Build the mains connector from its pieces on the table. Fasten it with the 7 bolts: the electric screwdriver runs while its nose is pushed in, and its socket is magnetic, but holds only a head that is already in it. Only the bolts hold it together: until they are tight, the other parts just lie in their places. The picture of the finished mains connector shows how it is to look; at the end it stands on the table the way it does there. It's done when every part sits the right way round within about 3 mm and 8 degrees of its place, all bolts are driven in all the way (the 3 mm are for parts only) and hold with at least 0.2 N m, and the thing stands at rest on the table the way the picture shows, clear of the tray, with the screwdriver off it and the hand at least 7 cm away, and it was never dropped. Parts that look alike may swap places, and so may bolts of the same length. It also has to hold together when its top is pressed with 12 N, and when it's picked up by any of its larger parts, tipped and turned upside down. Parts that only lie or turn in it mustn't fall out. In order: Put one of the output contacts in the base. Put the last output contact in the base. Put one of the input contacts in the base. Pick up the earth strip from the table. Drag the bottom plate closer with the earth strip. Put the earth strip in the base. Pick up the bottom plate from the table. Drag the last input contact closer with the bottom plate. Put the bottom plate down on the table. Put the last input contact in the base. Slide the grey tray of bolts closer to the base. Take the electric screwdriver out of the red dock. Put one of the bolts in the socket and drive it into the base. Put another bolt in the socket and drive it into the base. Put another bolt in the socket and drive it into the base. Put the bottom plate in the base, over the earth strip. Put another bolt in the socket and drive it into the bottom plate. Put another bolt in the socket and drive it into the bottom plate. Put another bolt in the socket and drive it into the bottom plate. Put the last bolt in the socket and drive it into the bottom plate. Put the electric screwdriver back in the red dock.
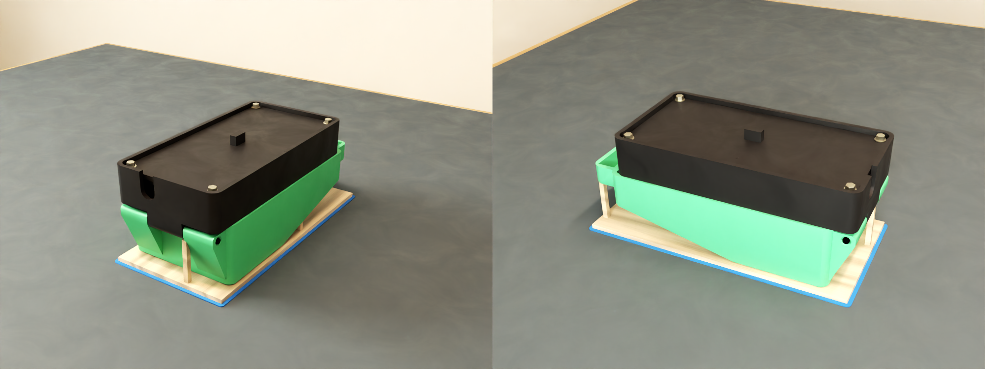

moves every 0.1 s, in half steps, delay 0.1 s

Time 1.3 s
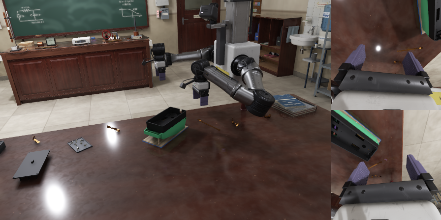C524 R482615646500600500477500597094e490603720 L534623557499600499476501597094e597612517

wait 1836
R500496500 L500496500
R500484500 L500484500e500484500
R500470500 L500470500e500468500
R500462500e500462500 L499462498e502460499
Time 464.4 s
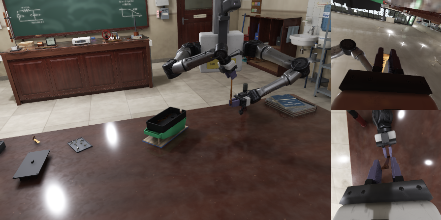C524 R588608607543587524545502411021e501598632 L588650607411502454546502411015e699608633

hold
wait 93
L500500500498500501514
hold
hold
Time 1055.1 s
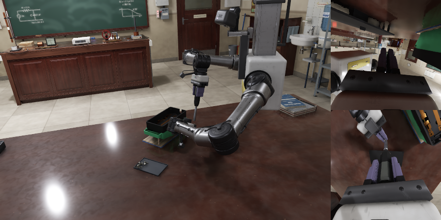C524 R533621573485597482461511591029e533588662 L526666564557549566424501565005e546627468

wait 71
L500500500500500500509
L498496501502502499500
L499492503
L497488504504500500500
L498484505507500501500
L498486505507500501500
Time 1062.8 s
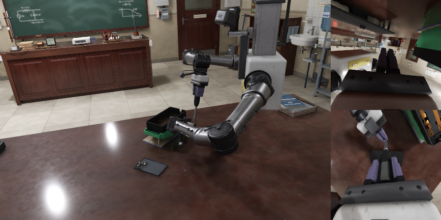C524 R533621573485597482461511591029e533588662 L526665565558547566424500565005e545627468

L499488503
L499492503
L501492502
L501492502
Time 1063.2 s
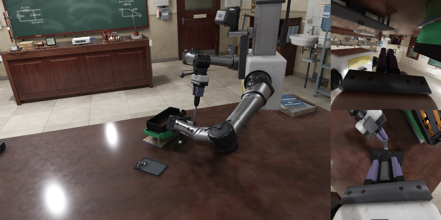C524 R533621573485597482461511591029e533588662 L526662566558546568424498565005e545627468

L501490502
L501488502502500499509
L501488502
L501488502
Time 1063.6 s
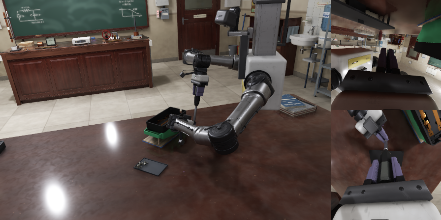C524 R533621573485597482461511591029e533588662 L526661566558546568424498565005e545627468

L501490502
hold
L499494503
hold
hold
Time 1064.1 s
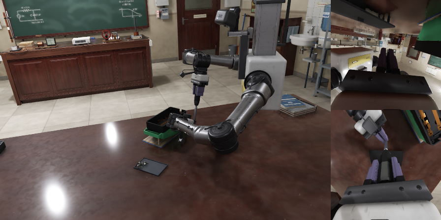C524 R533621573485597482461511591029e533588662 L526660566557546568424498565005e545626468

L499496503507500492500
L502496503517500481500
R499506498 L505494504523500476500
L505494504525500475500
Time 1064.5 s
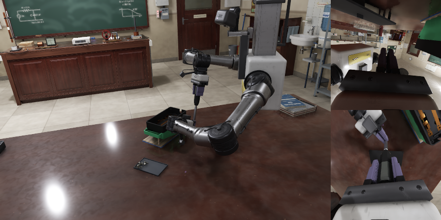C524 R533621573485597482461511591029e533587662 L527660566562533571424500565005e546629469

L505496504518500483500
L504498503
hold
L499496503
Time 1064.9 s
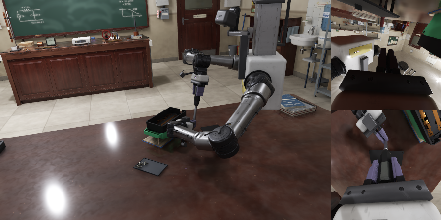C524 R533621573485597482461511591029e533588662 L527660567564523573424500565005e546632469

hold
L500496500
L499500498
L499506498
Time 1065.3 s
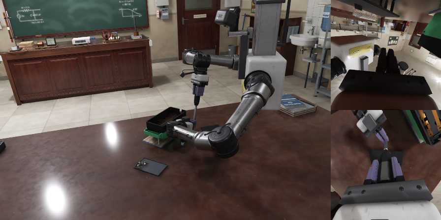C524 R533621573485597482460511591029e533588662 L527660567564523573424500566005e546632469

R500498500 L500498500
hold
hold
hold
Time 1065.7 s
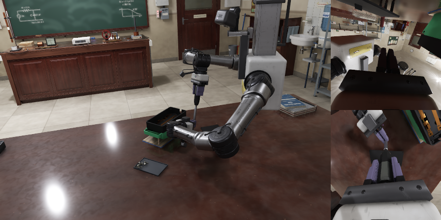C524 R533620573485597482461511591029e533587662 L527660567564523574424500565005e546632469

hold
hold
L500498500
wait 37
L500498500500500500514
L500498500500500500512
hold
hold
L500500500500500500505
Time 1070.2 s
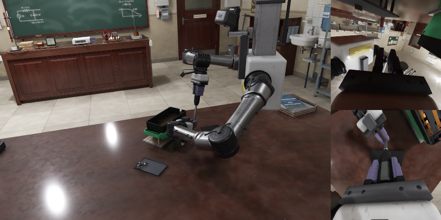C524 R533620573485597482461511591029e533587662 L527659567564523573424500565018e546632469

R500496500 L494500494
R501490502 L487496485500500500507
R501482502 L473492472499502503500
R504476503 L460494461499506507500
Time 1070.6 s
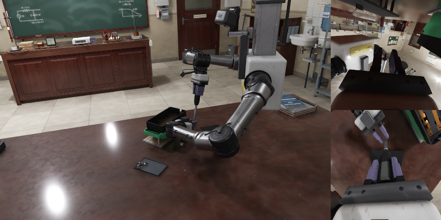C524 R533620574485597482461511591029e533587662 L525659565564523573424500566024e547631469

R502472508 L451498458499512514500
R499474514 L452504463496518521497
R489480522502500499500 L453508469494522526500
R479488532503500498500 L455512473493524529509
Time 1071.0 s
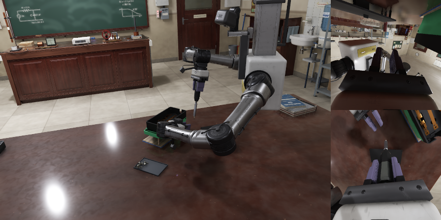C524 R533614576485597482461511591029e534585664 L516659556567533566432493573024e544630470

R471494542504500495500 L457514472494524531500
R469500547506500494500 L454514471494524531497
R467502548506500494500 L454512471494524531500
R466504549507500496500 L452512472494524531500
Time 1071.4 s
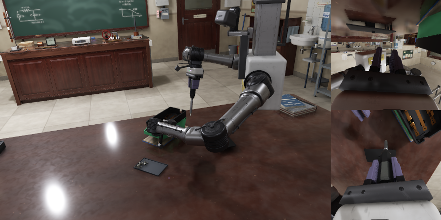C524 R526614586489598486461508592029e535585672 L504662549568553551450483585019e537628476

R466502549505500497500 L452514472494524531500
R466502549504500495500 L450514473494524531500
R465500547506502494500 L452514472494524531500e477482520
R465500547507502496500 L452512472494524531500
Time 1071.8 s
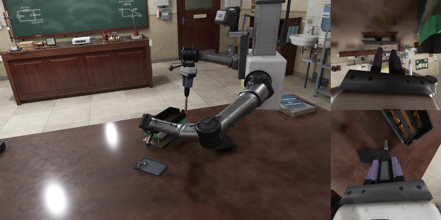C524 R520615595492599490461507592029e536587677 L495664544564567538468478592019e534627480

R466500546507500496500 L451512470494524531500
R466502546506500494500 L450514473494524531497
R466502549504500495500 L450512473494524531496
R464502550505500497500 L450512473494524531509
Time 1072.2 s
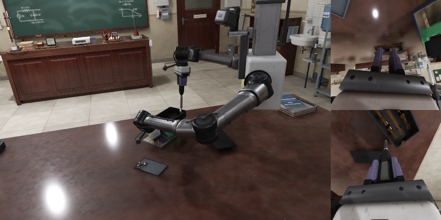C524 R512615606496600495462504592029e538588684 L483667537551583523493477597015e529623484

R466504549507502496500 L449512474494524531500
R466506546506502494500 L449512474494524531500
R471512542504500495500 L449512471494524531500
R476518534503500498500 L450510473494524531497
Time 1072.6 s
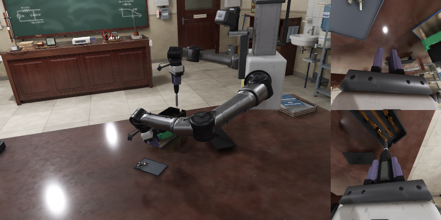C524 R505616615499600498463501593029e539589687 L474669532537592513513481597018e528622486

R484524525503500498500 L449510474494524531500
R493528513 L449510474494524531500
R497530504 L450510473494524531496
R500530500e500510504 L450510473494522531500
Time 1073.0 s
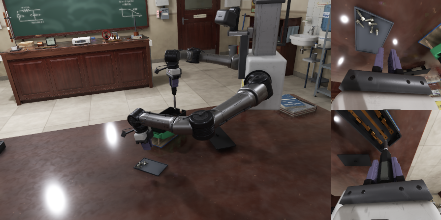C524 R502623620500600500462500593029e540593690 L462671525515599503536492593014e527620486

R500530500 L457516476494520526500
R498528501 L465526483496516521500
R500524500 L479534491498510513500
R500514500 L489530497499504507500
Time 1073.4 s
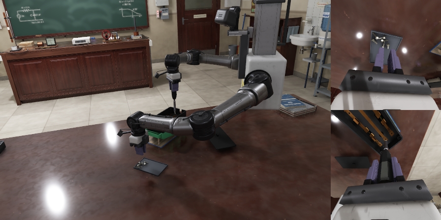C524 R502629620500600500462500593029e540596691 L454676521500600499548501588014e527622486

R500506500 L496520500
hold
hold
hold
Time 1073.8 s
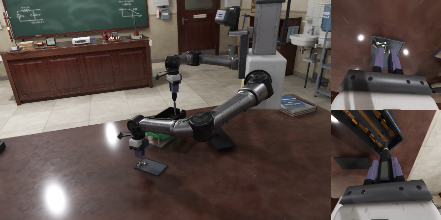C524 R502630620500600500462500593029e540596691 L454679521499600499548502588014e527623487

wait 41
R499500498
R499502498
R499504498
R499504498
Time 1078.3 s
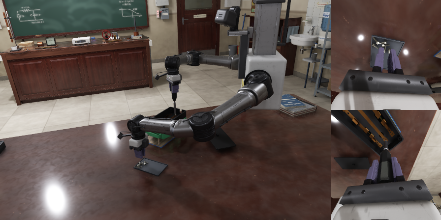C524 R502631619500600500462500593029e540596691 L454679521499600499548502588014e527623487

hold
R500502500
R500502500
R500504500
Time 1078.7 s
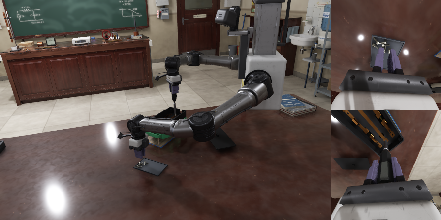C524 R502632619500600500462500593029e540597691 L454679521499600499548502588014e527623487

R500504500
R500506500
R500506500
R500506500
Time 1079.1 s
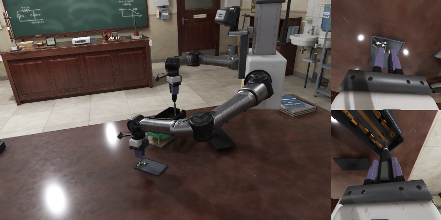C524 R502633619500600500462500593029e540598691 L454679521499600499548502588014e527623487

R500506500
R497508499
R499506498
hold
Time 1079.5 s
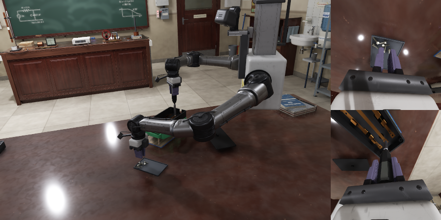C524 R502634619501600500462500593029e540598691 L454679521499600499548502588014e527623487

hold
R500504500
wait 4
R500508500
R500514500
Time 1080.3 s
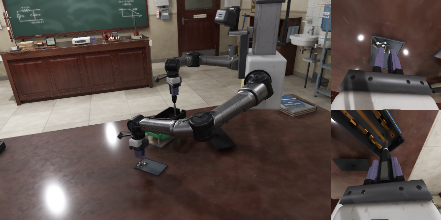C524 R502634619501600500462500593029e540598691 L454679521499600499548502588014e527623487

R502516499
R502516499
R500516500
R500518500
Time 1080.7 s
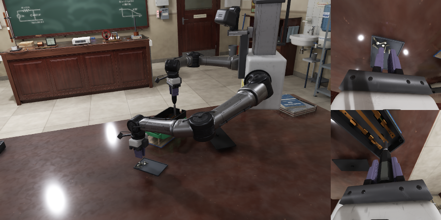C524 R502635619501600500462500593029e540599691 L454679521499600499548502588014e527623487

hold
R502518499
hold
R502518499
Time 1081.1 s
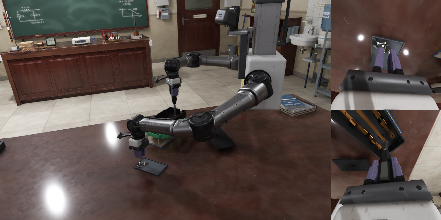C524 R502636619501600500462500593029e540599691 L453679521499600499548502588014e527623487

R502518499
R502518499
R502518499
R502518499
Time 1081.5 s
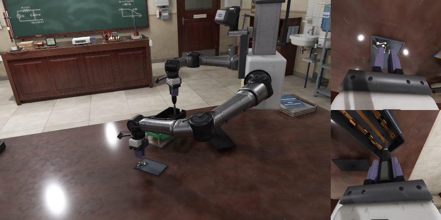C524 R502636619501600500462500593029e540599691 L453679521499600499548502588014e527623487

R502518499
hold
R502518499
hold
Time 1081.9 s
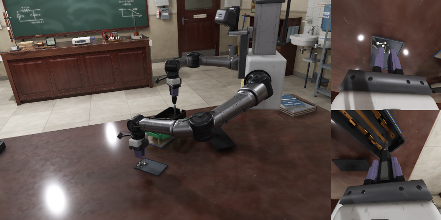C524 R502636619501600500462500593029e540600691 L453679521499600499548502588014e527623487

R502518499
hold
hold
R502518499
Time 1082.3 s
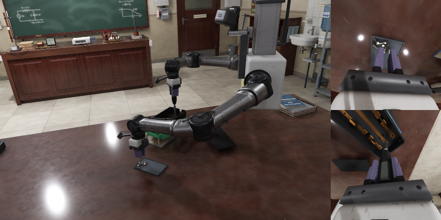C524 R502636619501600500462500593029e540600691 L453679521499600499548502588014e527623487

hold
hold
R502518499
hold
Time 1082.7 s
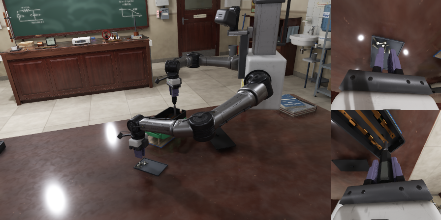C524 R502636619501600500462500593029e540600691 L453679521499600499548502588014e527623487

hold
R502518499
hold
hold
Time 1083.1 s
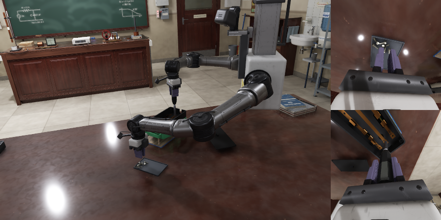C524 R502637619501600500462500593029e540600691 L453679521499600499548502588014e527623487

hold
hold
hold
hold
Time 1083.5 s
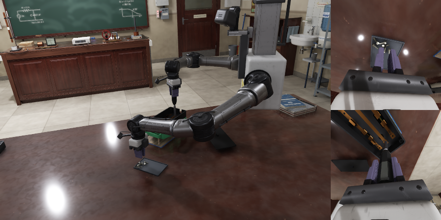C524 R502637619501600500462500593029e540600691 L454679521499600499548502588014e527623487

hold
hold
hold
hold
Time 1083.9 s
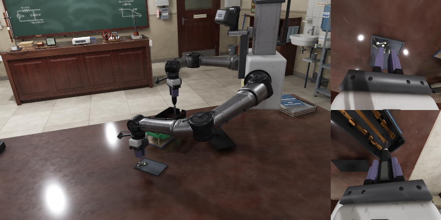C524 R502637619501600500462500593029e540600691 L454679521499600499548502588014e527623487

hold
hold
hold
hold
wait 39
